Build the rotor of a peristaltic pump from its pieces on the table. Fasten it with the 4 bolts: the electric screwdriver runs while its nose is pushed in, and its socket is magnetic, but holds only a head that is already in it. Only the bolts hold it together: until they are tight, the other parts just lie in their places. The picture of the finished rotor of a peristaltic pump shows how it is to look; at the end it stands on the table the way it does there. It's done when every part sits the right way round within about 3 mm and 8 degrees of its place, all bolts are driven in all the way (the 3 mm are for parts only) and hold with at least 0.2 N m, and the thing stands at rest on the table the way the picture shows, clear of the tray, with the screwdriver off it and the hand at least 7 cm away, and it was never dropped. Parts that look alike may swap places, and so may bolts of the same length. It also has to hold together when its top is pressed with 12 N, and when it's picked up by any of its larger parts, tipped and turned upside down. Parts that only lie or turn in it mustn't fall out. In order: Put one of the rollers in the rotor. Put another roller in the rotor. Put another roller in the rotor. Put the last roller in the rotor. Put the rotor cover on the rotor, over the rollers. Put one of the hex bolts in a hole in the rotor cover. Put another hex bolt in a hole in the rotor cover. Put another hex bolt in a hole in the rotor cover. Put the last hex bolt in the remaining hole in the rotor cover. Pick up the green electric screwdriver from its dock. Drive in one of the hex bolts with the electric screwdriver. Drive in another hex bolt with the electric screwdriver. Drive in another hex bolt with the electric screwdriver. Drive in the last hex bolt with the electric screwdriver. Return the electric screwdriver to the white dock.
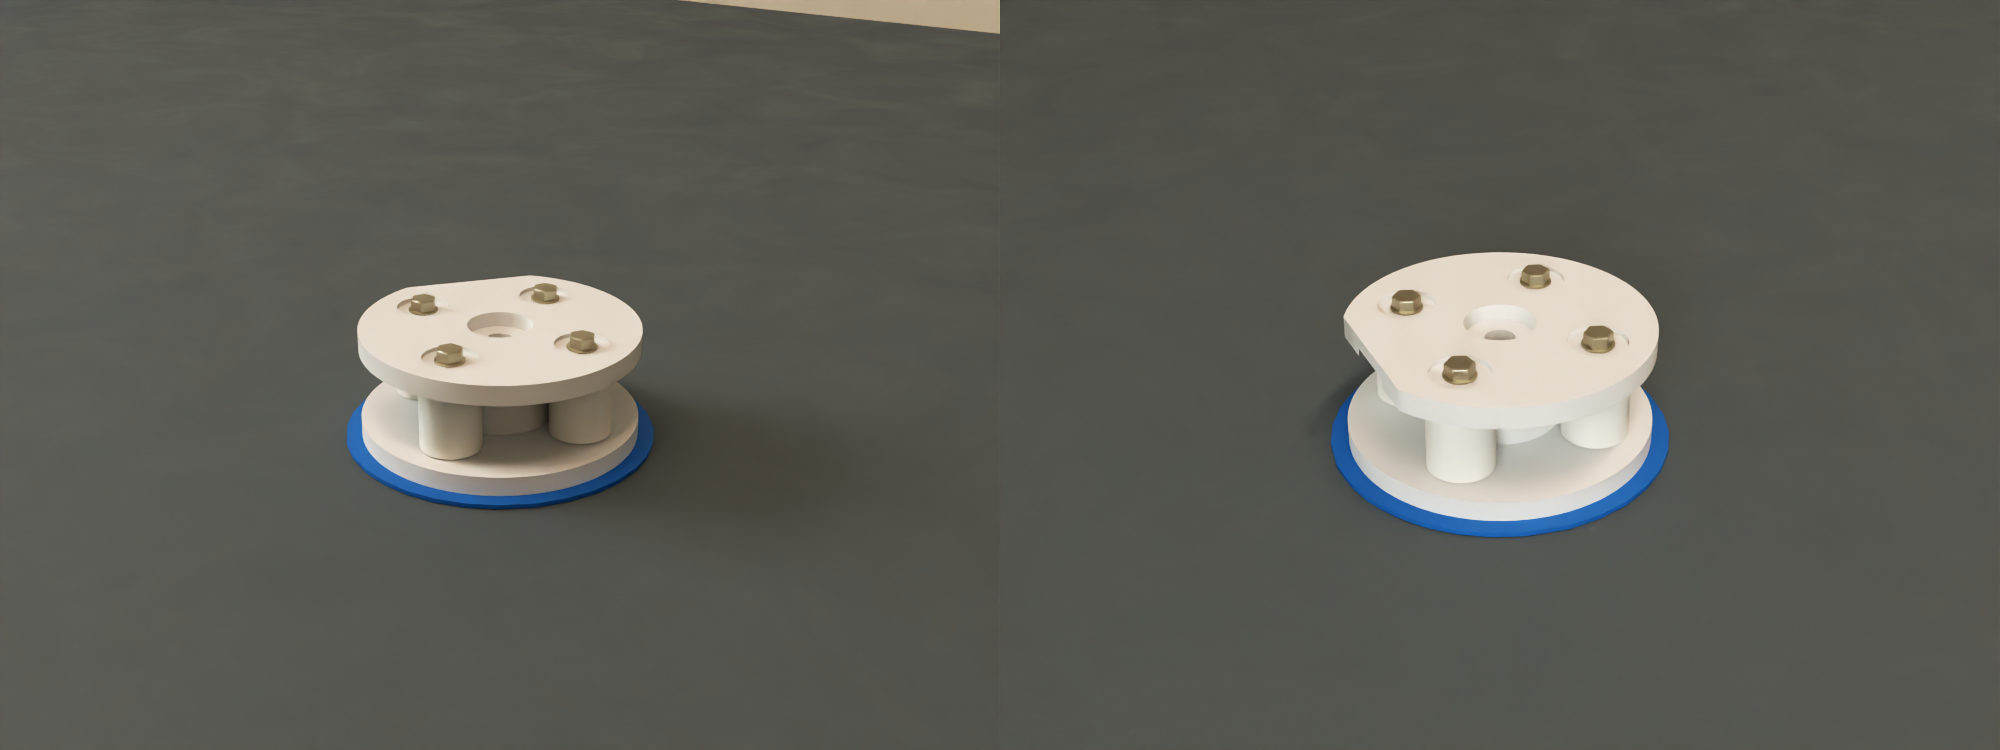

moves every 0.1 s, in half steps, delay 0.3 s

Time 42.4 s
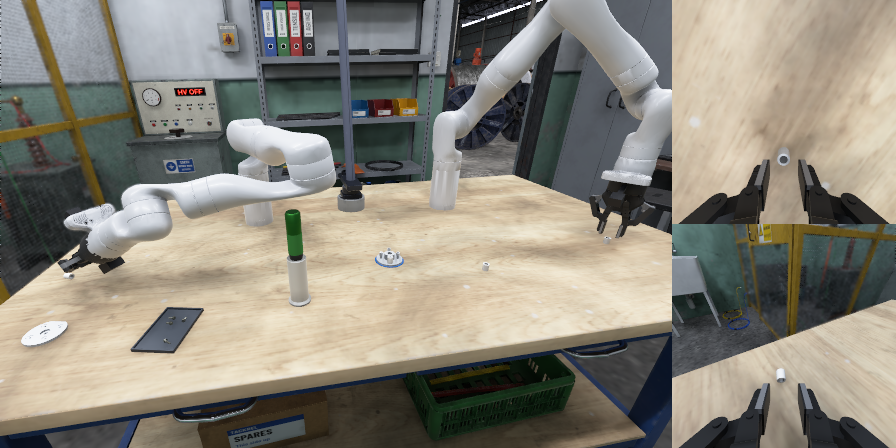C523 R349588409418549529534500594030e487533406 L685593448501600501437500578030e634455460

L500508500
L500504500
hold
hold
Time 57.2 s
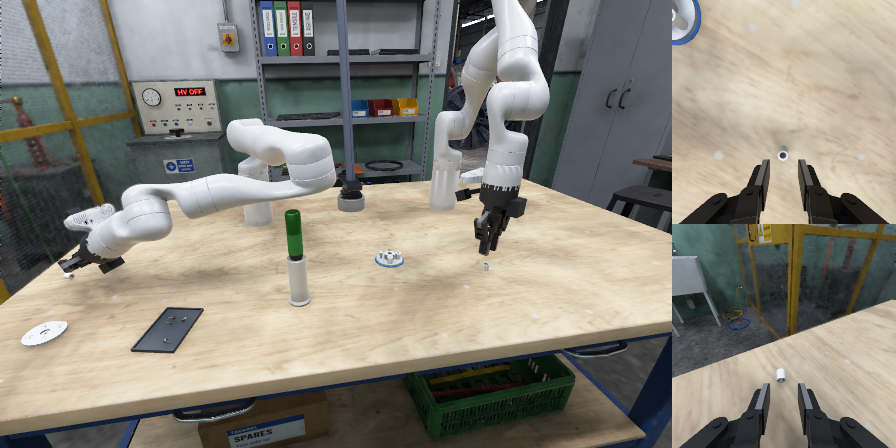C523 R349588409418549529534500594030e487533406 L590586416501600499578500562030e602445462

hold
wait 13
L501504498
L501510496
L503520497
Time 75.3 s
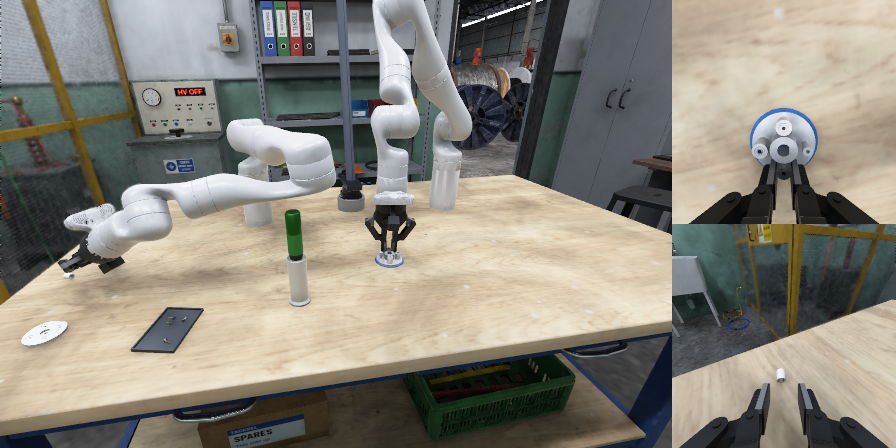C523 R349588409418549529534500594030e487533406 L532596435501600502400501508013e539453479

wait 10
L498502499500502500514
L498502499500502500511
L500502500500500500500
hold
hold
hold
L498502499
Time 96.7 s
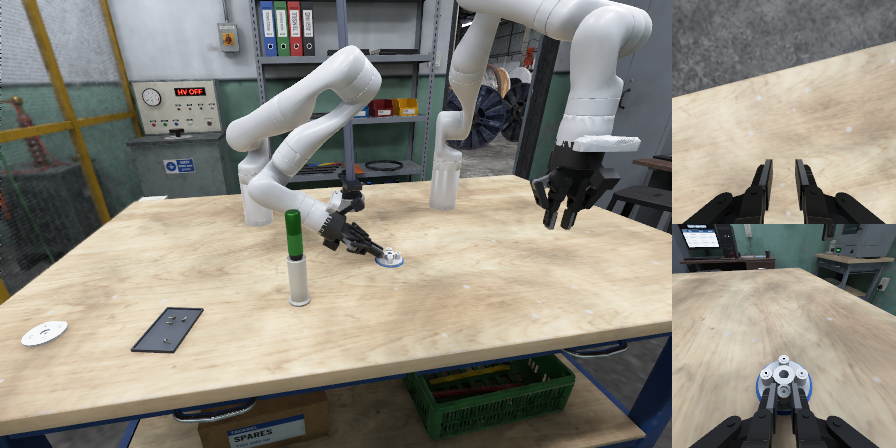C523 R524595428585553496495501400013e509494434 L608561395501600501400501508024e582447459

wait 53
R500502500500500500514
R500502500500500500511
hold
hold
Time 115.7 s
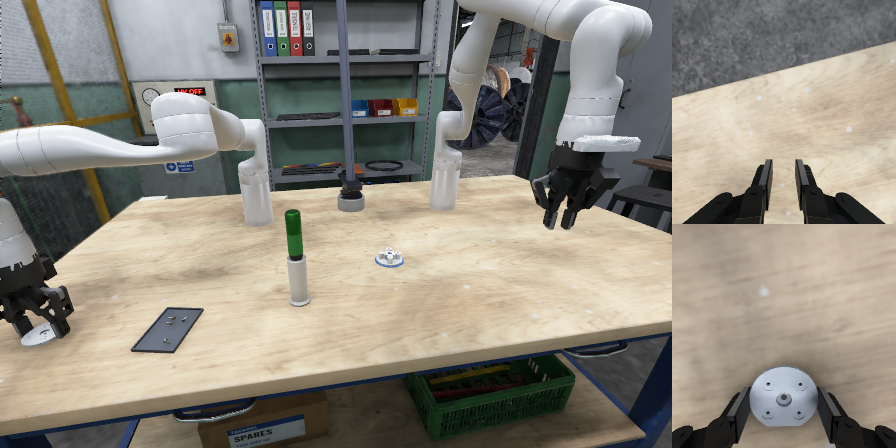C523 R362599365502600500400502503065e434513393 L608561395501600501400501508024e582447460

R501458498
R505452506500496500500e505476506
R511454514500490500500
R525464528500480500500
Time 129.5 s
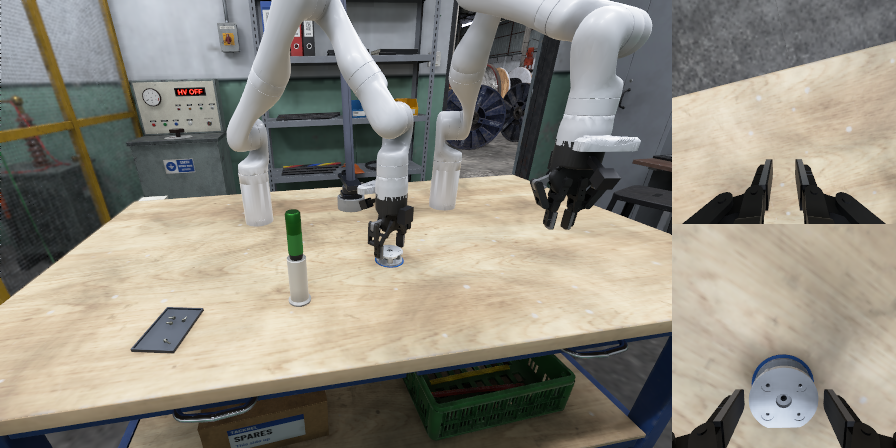C523 R533594427501600500573500569079e485454447 L608561395501600501400501508024e582447460

R501468498
R500460494500504500500
R498458485500510500500
R497464470500522500460
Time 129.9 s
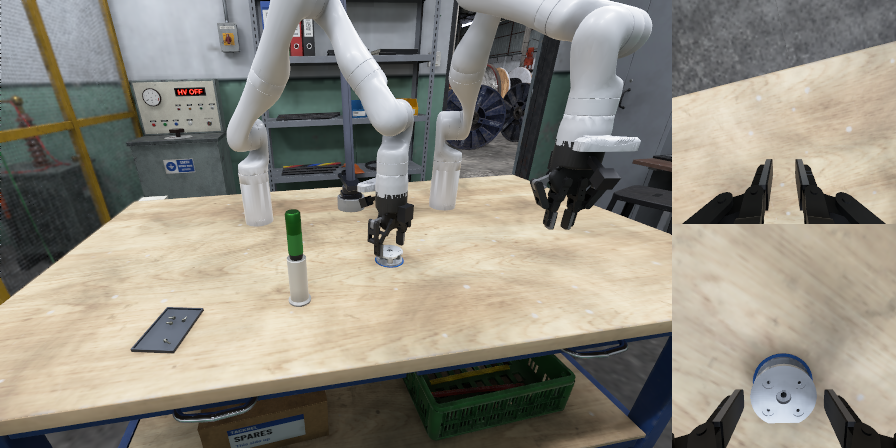C523 R533592427501600500573500569079e484453447 L608561395501600501400501508024e582447460

R499472448499538502460
R497486428501552502460
R496496411502562501460e515520479
R495502400500568500466
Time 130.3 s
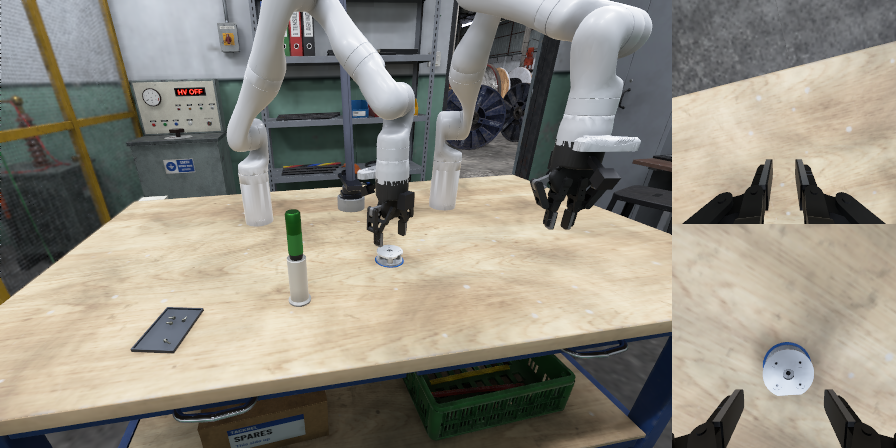C523 R533584424501600499578500562079e480449449 L608561395501600501400501508024e582447459

R497500401500570500500
R495502400500570500500
R493502398498570499500
R497500401498570499500
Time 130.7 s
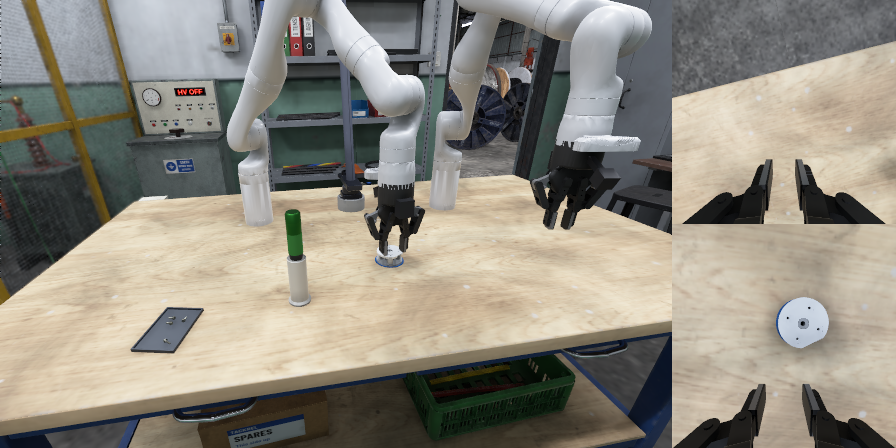C523 R532582406500600500598500522038e483453445 L608561395501600501400501508024e582447460

R495500400498570499500
R492500403498570499500
R491500414499566498500e519548470
R485500426499564498500
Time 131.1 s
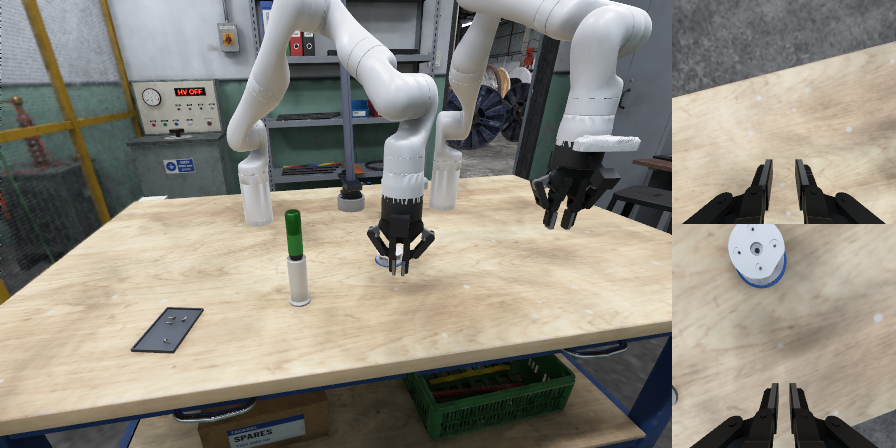C523 R530582384500600499595500469012e486462438 L608561395501600501400501508024e582447460

R471502443499566498500
R460502461499568498500
R446502479499568498500e494490505
R435500493499570498500
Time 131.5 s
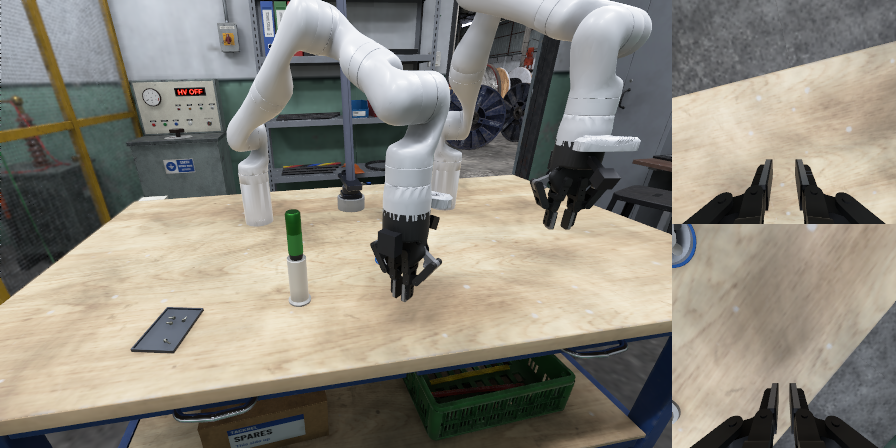C523 R527582366500600499568499427012e490472430 L608561395501600501400501508024e582447460

R432498496497570497500
R432498498499570498500
R431498500499570498500
R429498499499572498500
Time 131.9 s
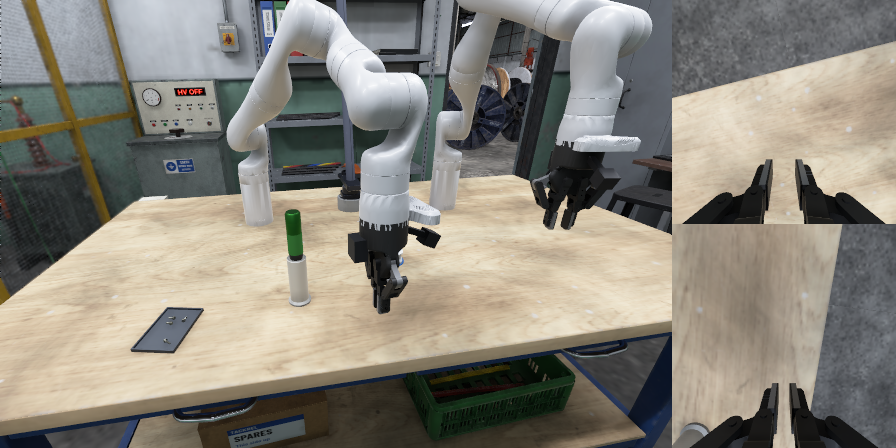C523 R516582361501600498522498402012e488471430 L608561395501600501400501508024e582447460

R431498500499572498500e495484511
R431500500499570498500
R433498501499570496500
R432498498499572496500
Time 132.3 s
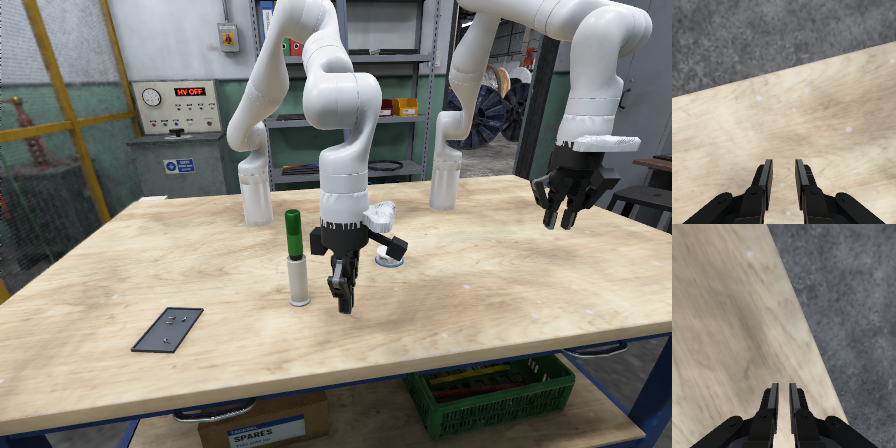C523 R501582361501600496469497405012e485466432 L608561395501600501400501508024e582447459

R429500499499572496500e499496504
R431500500499570496500
R434500499499570496500
R432500498499570498500
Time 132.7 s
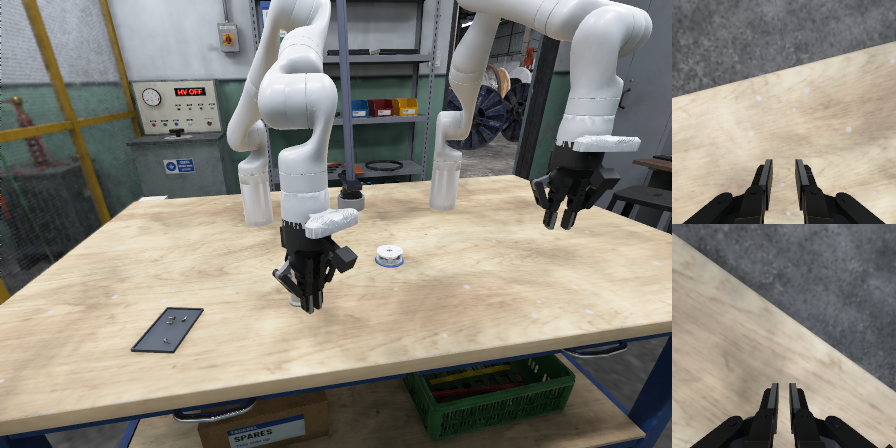C523 R486582361502600495424498435012e483463433 L608561395501600501400501508024e582447459

R432500498499570496500
R434500499499570496500
R432500498497572495500
R434502499497572495500e497508489
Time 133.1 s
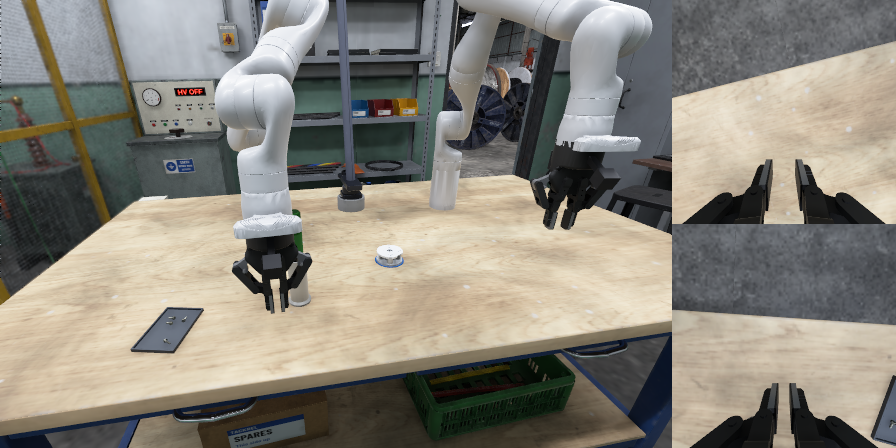C523 R472581361502600493401500483012e482462433 L608561395501600501400501508024e582447460

R429500499500570494500
R431500500500570494500
R430500498497572495500
R432500498498570493500e493514481
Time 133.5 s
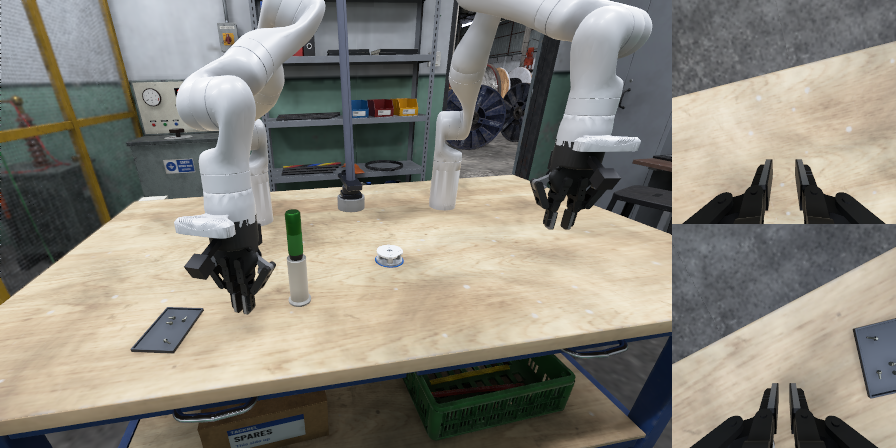C523 R457582361501599490407505537012e481463431 L608561395501600501400501508024e582447460

R431500500498570493500
R431502500500570494500
R436502497498568493500
R440506499498562493500
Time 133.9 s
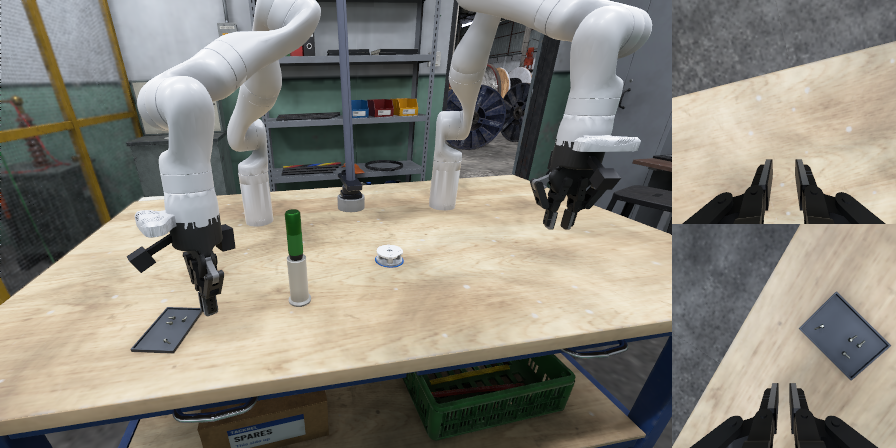C523 R443581360500599488439510579012e478465428 L608561395501600501400501508024e582447460

R454510501500548494500
R466514502499534496500
R481512501498518499500
R491512502500508500500
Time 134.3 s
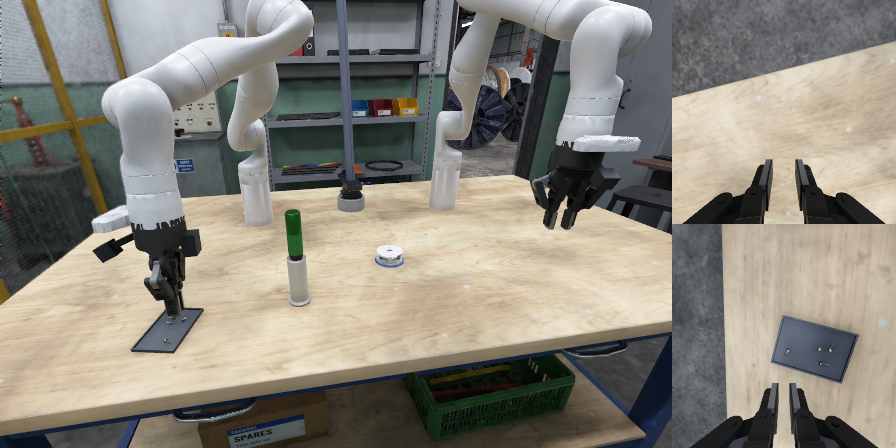C523 R429582360499599487486513598012e474468423 L608561395501600501400501508024e582447460

hold
R498502499
hold
hold
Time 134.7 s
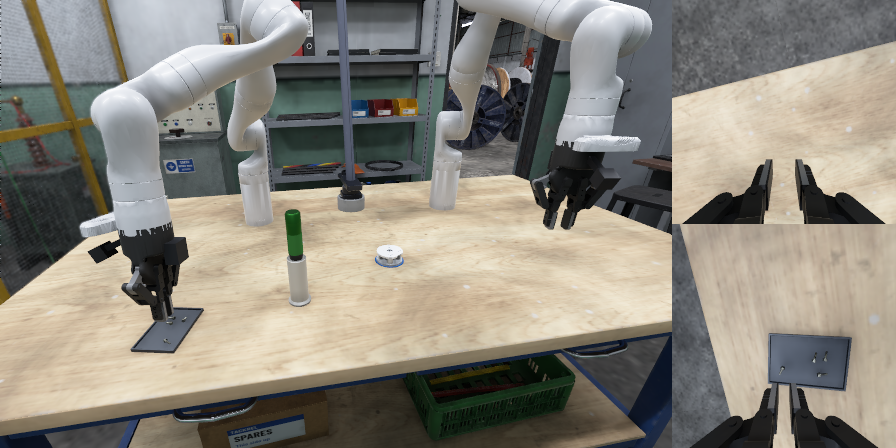C523 R424585360499599487503513599012e473470420 L608561395501600501400501508024e582447460

hold
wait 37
R501498498502506501500
R499496498502512499500e506514494
R499494496507522498500
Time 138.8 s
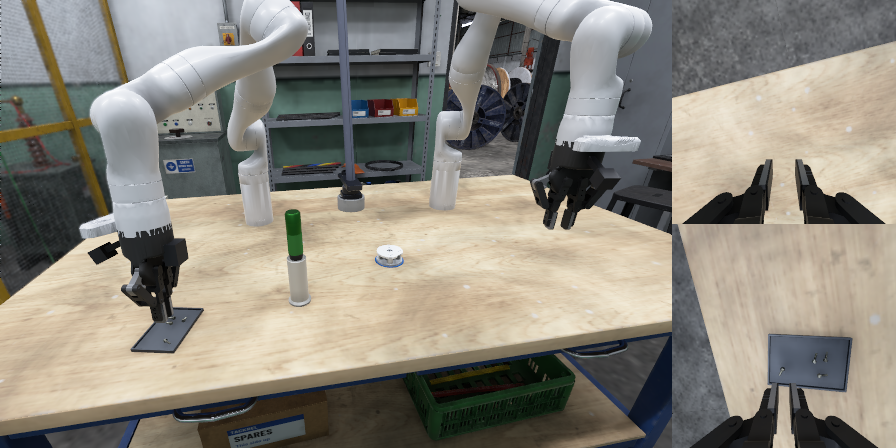C523 R424585360499599487503513599012e473470420 L608561395501600501400501508024e582447460

R497494495509532497500
R498494491511536497500
R496498493511538497500
R500502494509532498500
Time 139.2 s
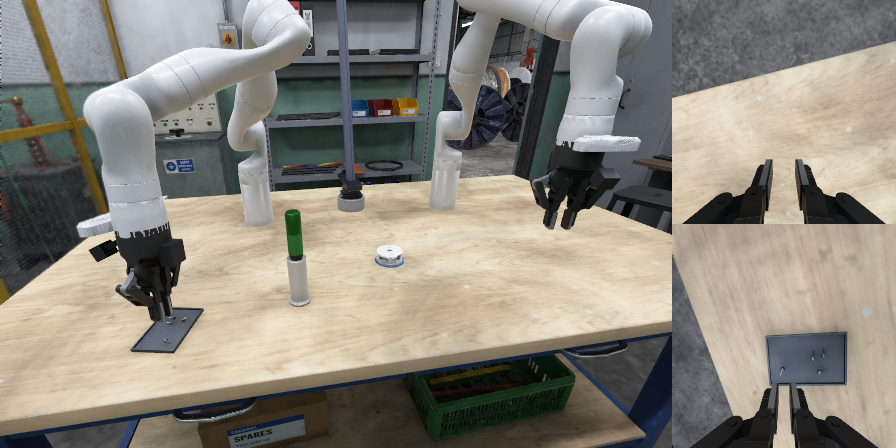C523 R424584360498600490515510598012e474473418 L608561395501600501400501508024e582447460

R497508497507524498500
R499510498504512499500
R498510499
R502506499500500500500
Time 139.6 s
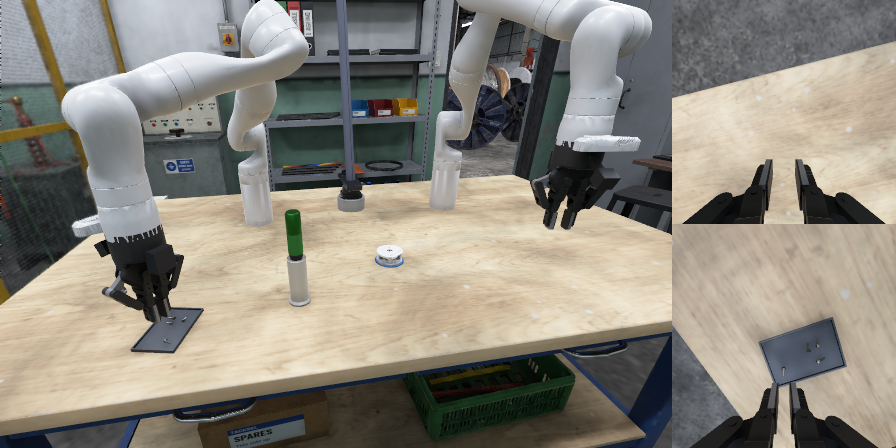C523 R423584358498600498540503592012e473478415 L608561395501600501400501508024e582447460

hold
hold
hold
hold
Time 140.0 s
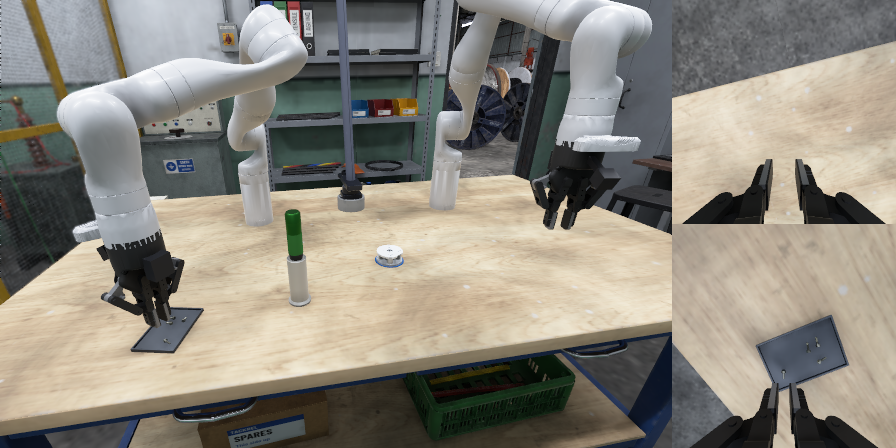C523 R423585358498600499543502590012e473481413 L608561395501600501400501508024e582447460

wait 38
R500502500
R498508501
R495518503
R493528502500498500500
R493534502
R493536504500498500500
R493534504e501520490
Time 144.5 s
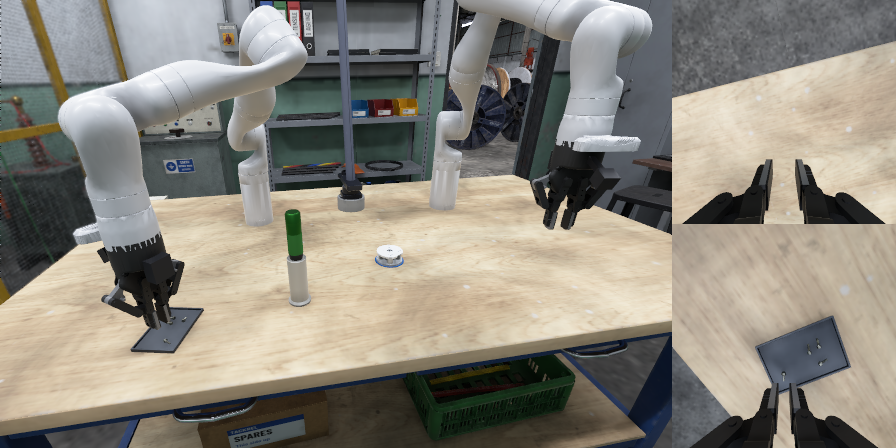C523 R423587358498600499543502590012e472481412 L608561395501600501400501508024e582447460

R496526501
R498518499
R500510500
hold
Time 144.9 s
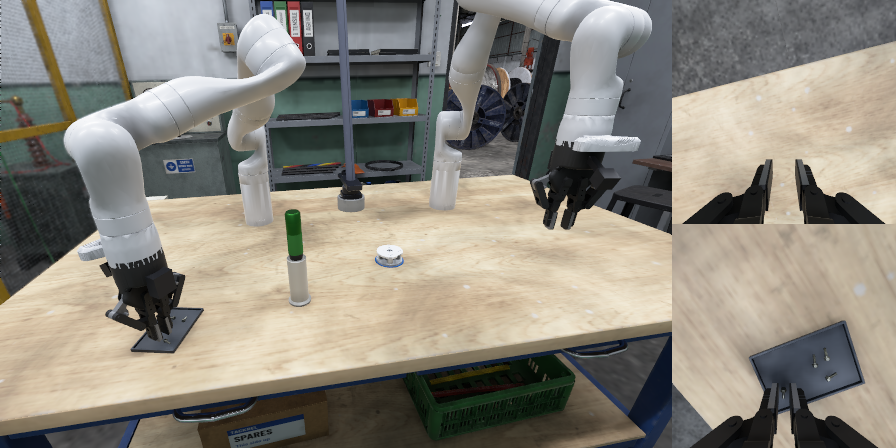C523 R421594359499600499542501591012e472485410 L608561395501600501400501508024e582447460

R500504500
hold
hold
hold
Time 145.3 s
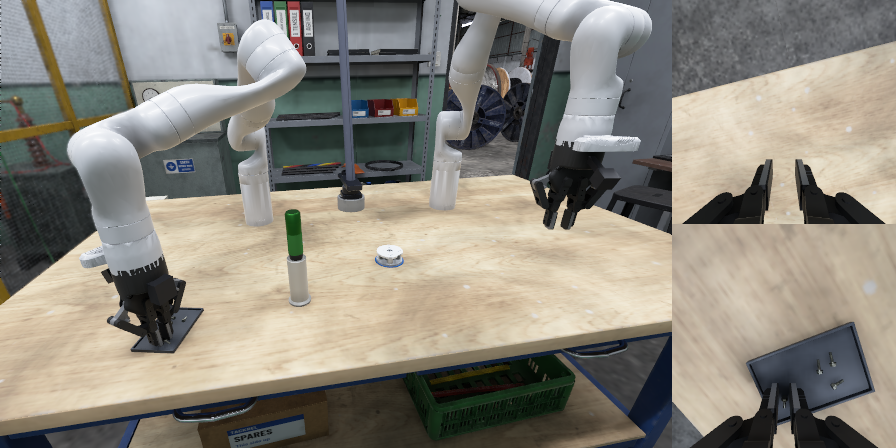C523 R421597358499600499542502591012e472486409 L608561395501600501400501508024e582447460

hold
R500502500
R500500500
hold
hold
R499500502500500500494
R499500502500500500494
R500500500500500500489
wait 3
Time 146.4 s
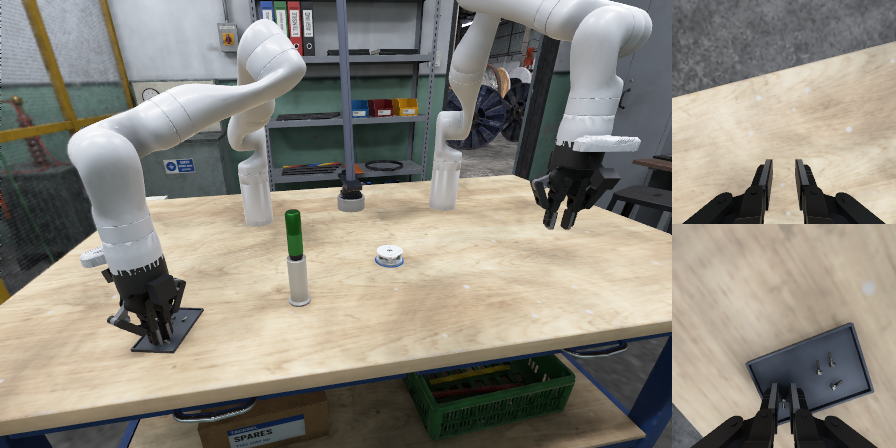C523 R421597359499600499542502591006e472486409 L608561395501600501400501508024e582447460

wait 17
R500498500
R500492500
R500484500
R502470501500498500500
R504462501500496500500
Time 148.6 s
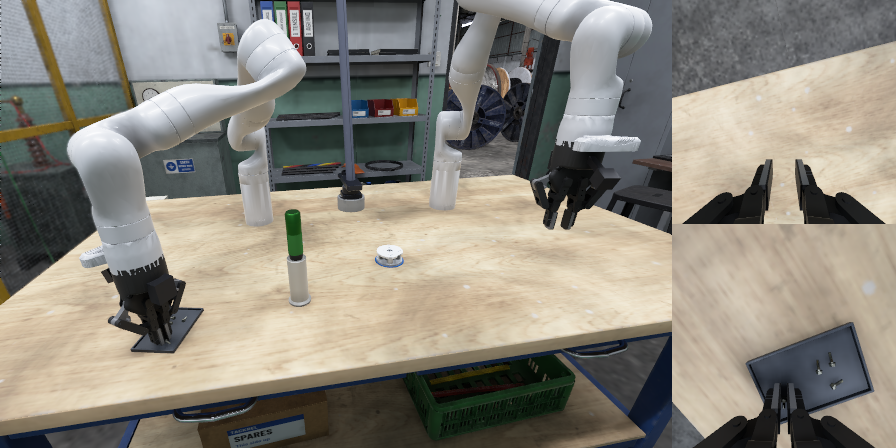C523 R421596359499600499542501591006e472486409 L608561395501600501400501508024e582447460

R515458500502486499500
R527464502507474498500
R545476503509458497500e510492509
R557488505510446495500
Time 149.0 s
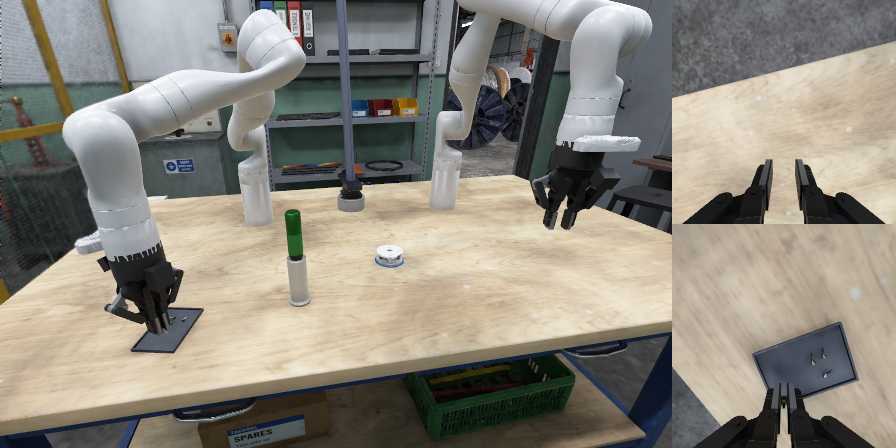C523 R422590359499600499539502592006e472482411 L608561395501600501400501508024e582447459

R565496505511438493500
R566496503511436491500
R568496504512436489500
R565496505510436488500e502504499
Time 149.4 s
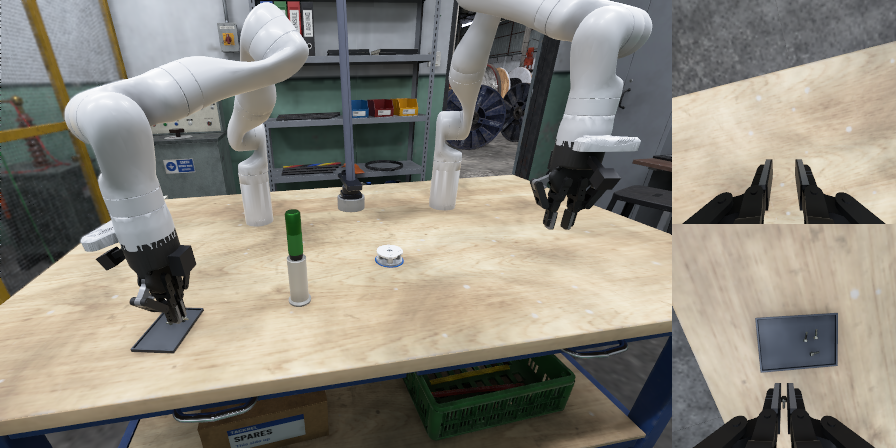C523 R432585360501600505506494600006e473480414 L608561395501600501400501508024e582447459

R565498505510434486500
R567498506511434485500
R569498506510436482500
R567494506508438480500
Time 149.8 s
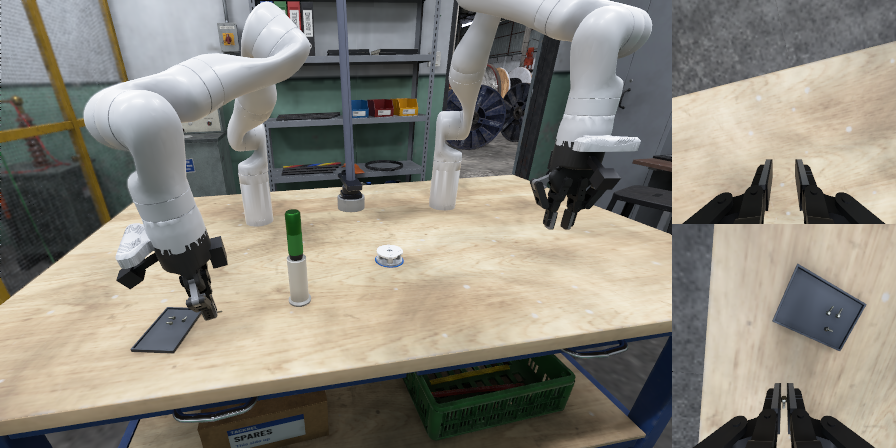C523 R446584361504599515458488590006e474479414 L608561395501600501400501508024e582447459

R567496506508438480500e499516489
R568498504508438480500
R569498506507436477500
R567498506508438475500
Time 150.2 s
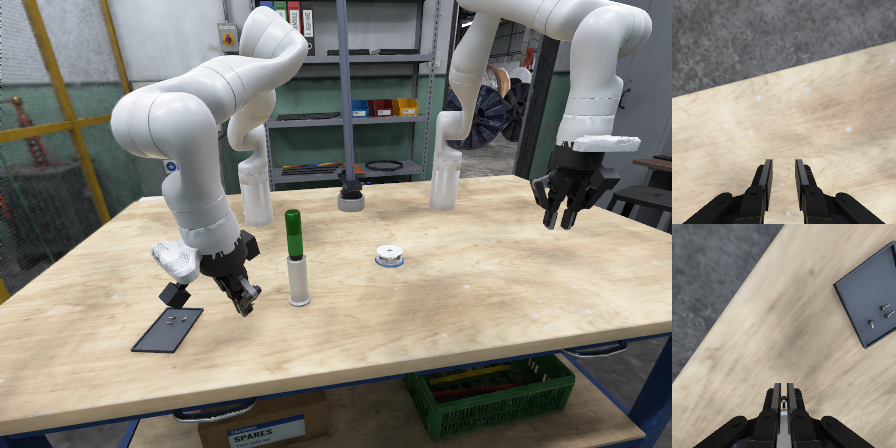C523 R461583362508597525419491559006e473481413 L608561395501600501400501508024e582447460

R568496504508440473500
R567500506507440471500
R566498510505440468500
R562496510505446470500
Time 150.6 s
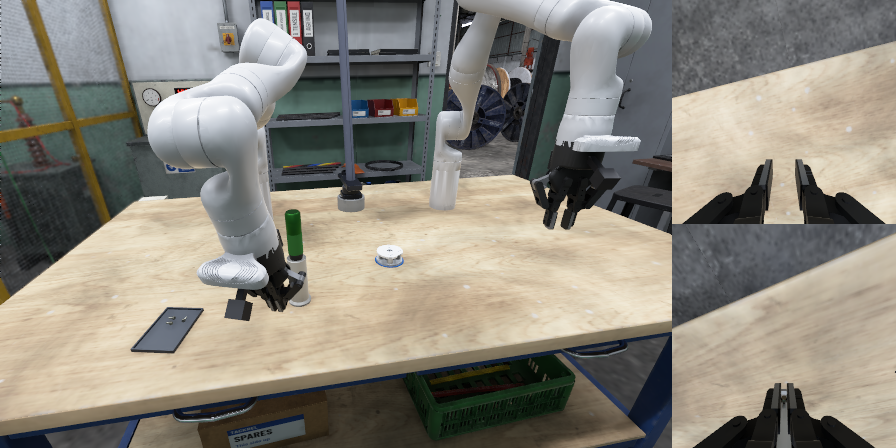C523 R475582363510593534401505515006e472485410 L608561395501600501400501508024e582447460

R538496507503466482500
hold
hold
R500502500
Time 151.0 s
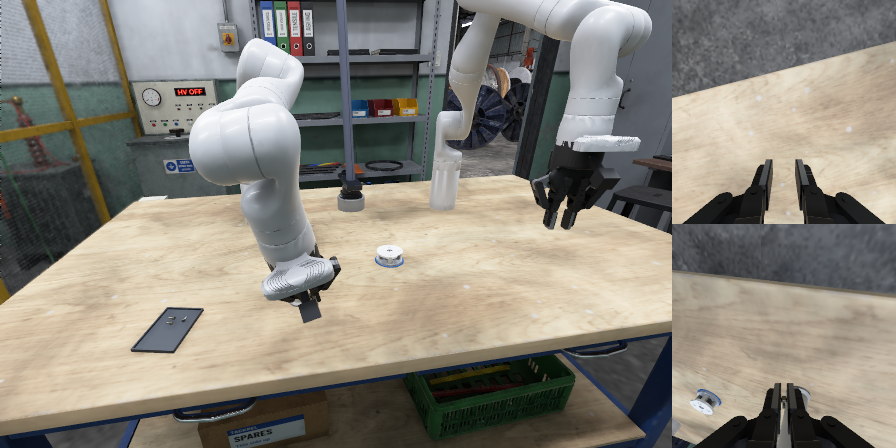C523 R489582364513589543407526474006e471492406 L608561395501600501400501508024e582447460

hold
hold
R506500506501492496500
R526498518503470484500
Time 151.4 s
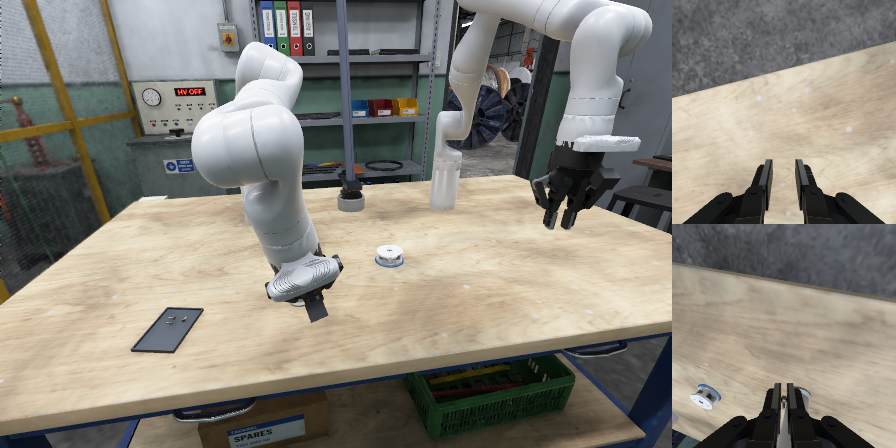C523 R489582364513589543408527473006e471494406 L608561395501600501400501508024e582447460

R540496533504450472500e496500499
R542496546504444466500e485486500
R536496555505444464500e475474501
R537494557503444461500e467474498
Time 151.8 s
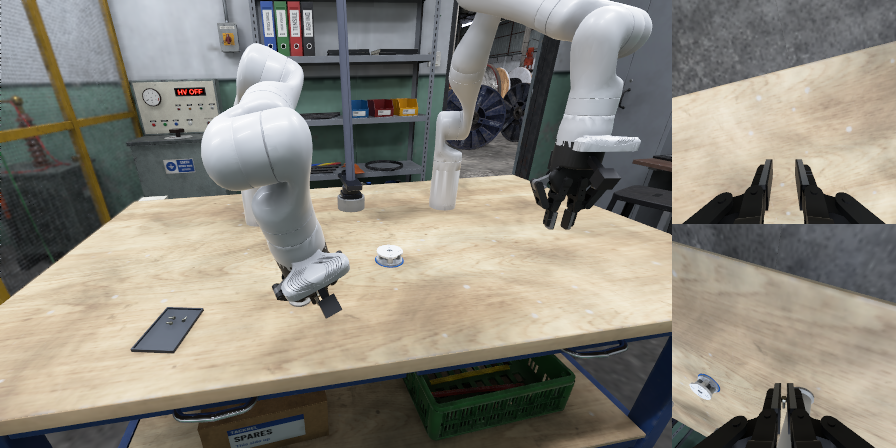C523 R492582367513588546415534460006e471494406 L608561395501600501400501508024e582447460

R539492558503446461500e466480496
R537492557504448459500e461488490
R537496557504448459500e458498487
R537496557503448457500e457506485
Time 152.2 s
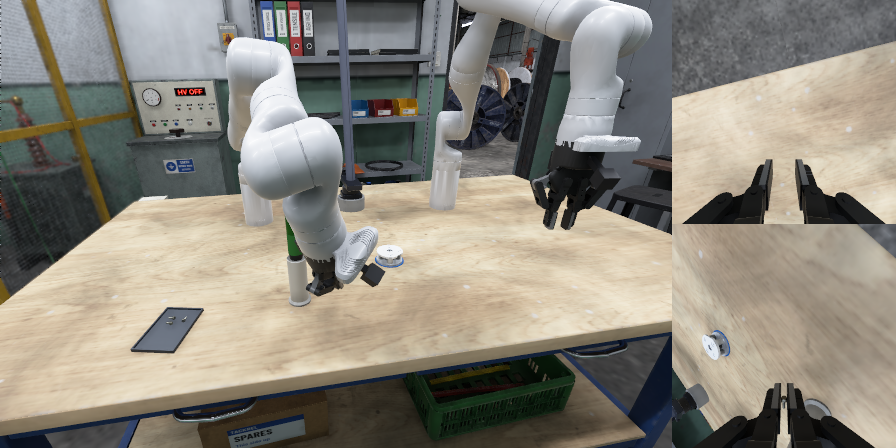C523 R501581379515582555452555431006e467490406 L608561395501600501400501508024e582447459

R535494557503450457500e463508485
R533494556503454457500
R534494554503454457500
R534496554501454454500
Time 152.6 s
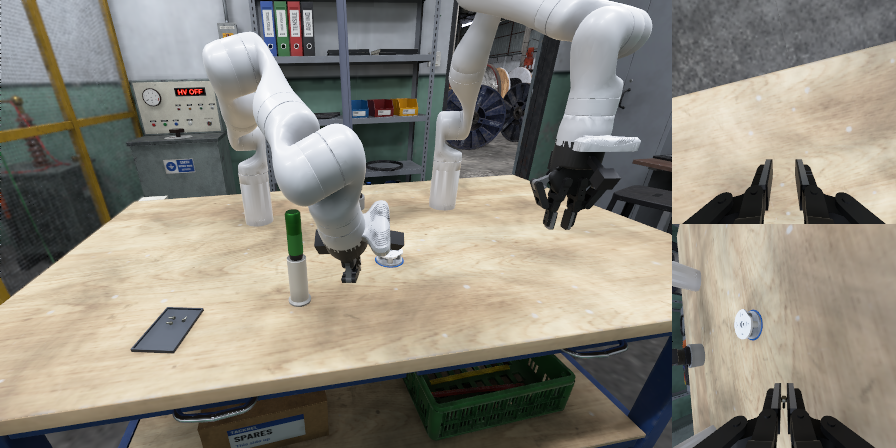C523 R509580391516576563500564423006e458489403 L608561395501600501400501508024e582447459

R533496556501456454500
R533496556502458452500
R535494557501456450500
R537496557501456448500
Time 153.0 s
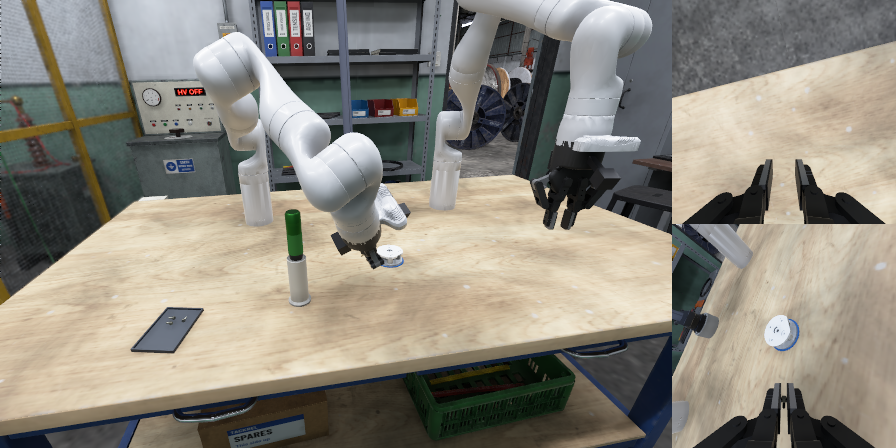C523 R516580402517570569547556432006e455490402 L608561395501600501400501508024e582447460

R536496559501458448500e489530486
R532504554500464452500
R528508546500470458500
R521516535501478469500e506522494
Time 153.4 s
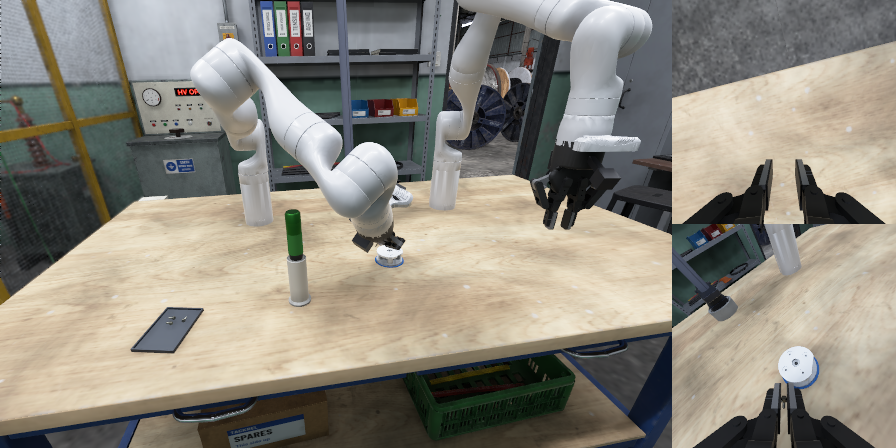C523 R524579415518563575583531454006e454493400 L608561395501600501400501508024e582447460

R515524526499488481500
R509522513501494490500
R504516507
R501508502
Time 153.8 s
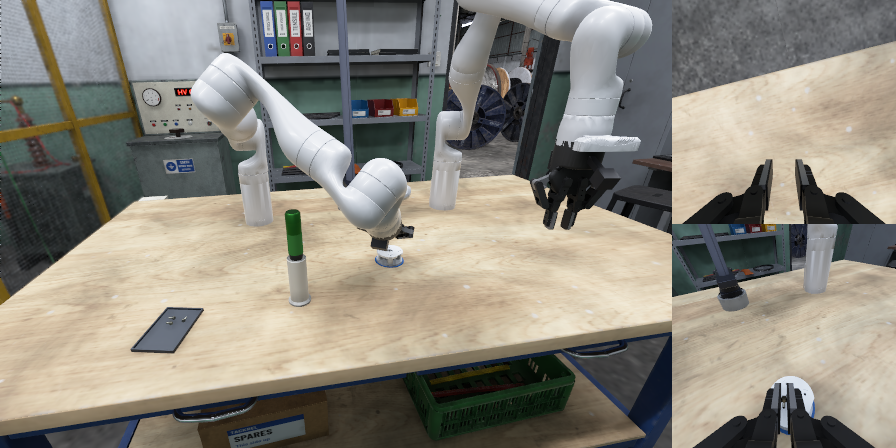C523 R530582424519558579596506473006e453499398 L608561395501600501400501508024e582447459

R500504500
hold
hold
hold
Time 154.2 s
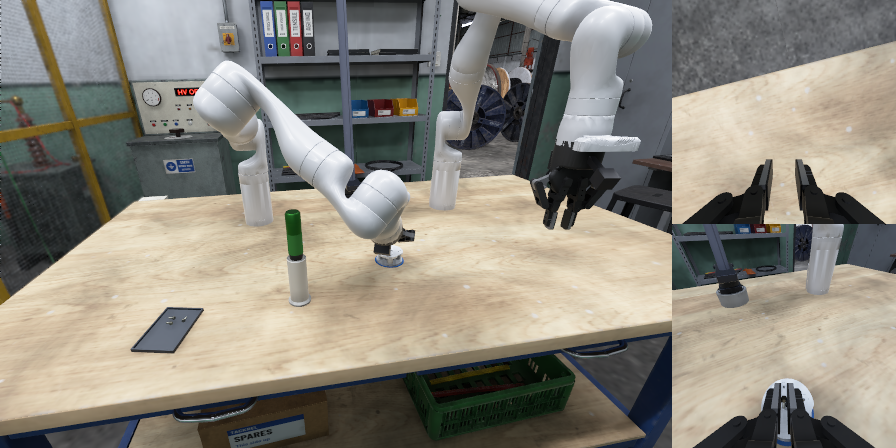C523 R531585425519557580597503474006e454502397 L608561395501600501400501508024e582447460

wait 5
R499500502498500499500
R502502509496500499500
R506506516494500498500
R507510525492498500500
R508510530490498499500
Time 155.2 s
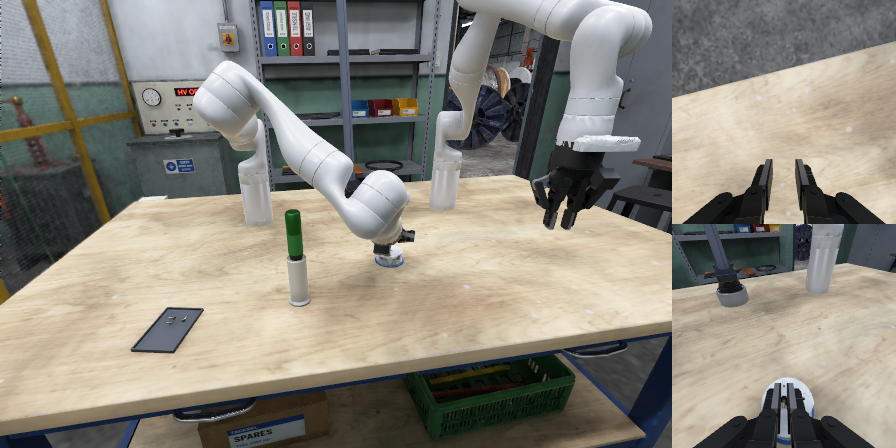C523 R531585425519557580597503474006e454502398 L608561395501600501400501508024e582447460

R505508525492498498500
R504508516
R502510507502500499500
R501510502507500498500
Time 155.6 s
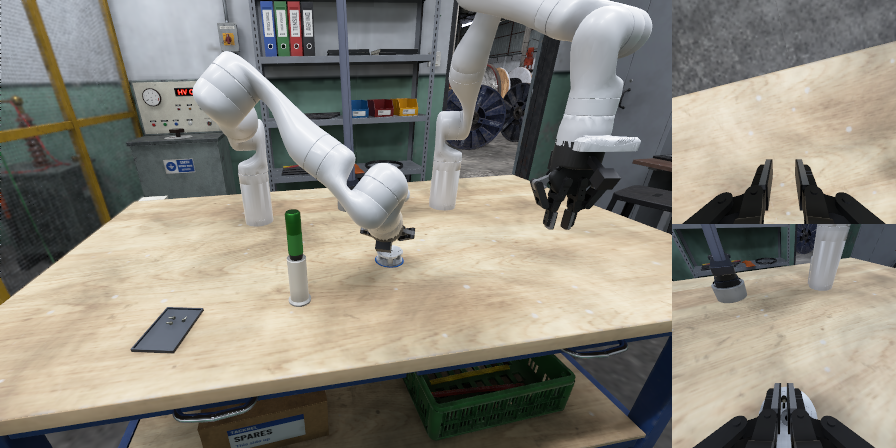C523 R532586430519561577597501475006e454498399 L608561395501600501400501508024e582447459

R500510500509500497500
R499508498509500497500
R499504498509500498500
R500504500509500498500
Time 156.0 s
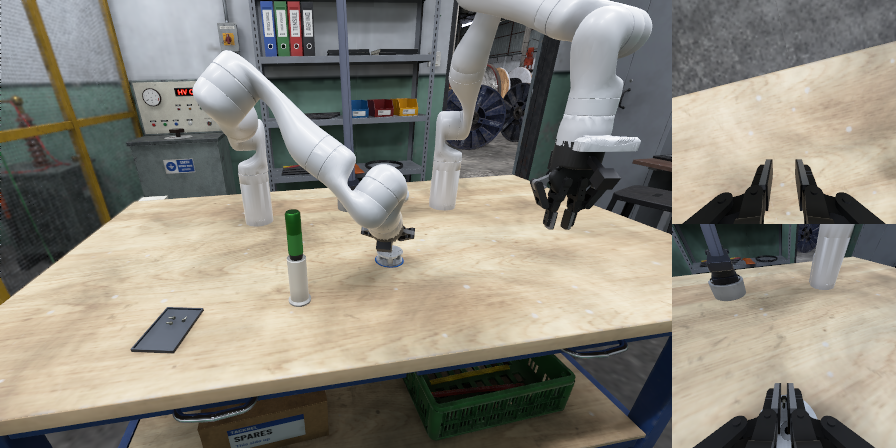C523 R533588432519561577597500476006e454499398 L608561395501600501400501508024e582447459

R500504500507500498500
R500504500509500497500
R500504500511500497500
R500504500513500498500
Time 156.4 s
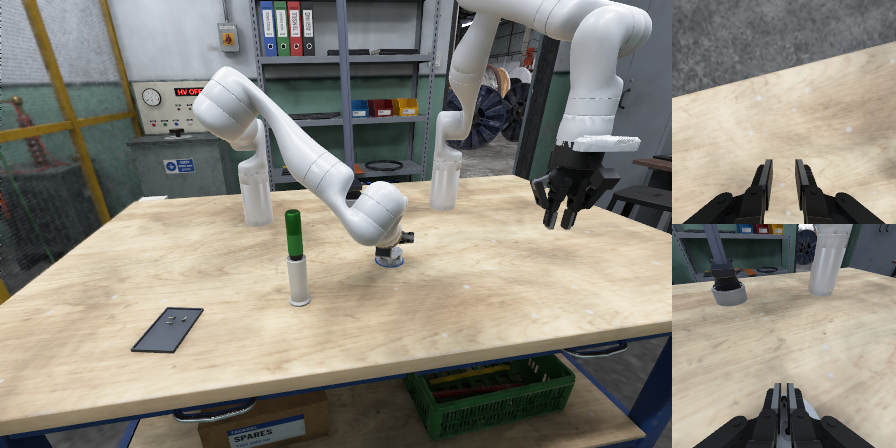C523 R533589432521555581597499476006e453505397 L608561395501600501400501508024e582447460

R501502498516500496500
R501504498516500494500
R499504498516500494500
R499504498514500496500
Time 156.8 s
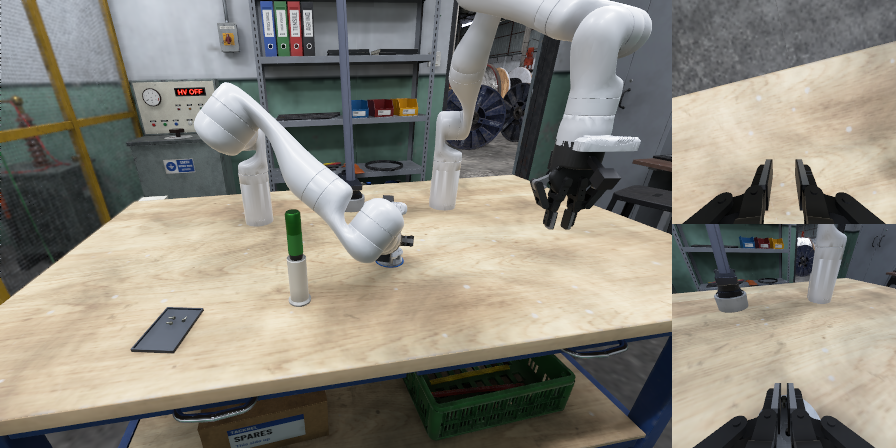C523 R533590432522547585597499476006e453512395 L608561395501600501400501508024e582447460

R501506498516500496500
R501504498516500496500
hold
R502500501
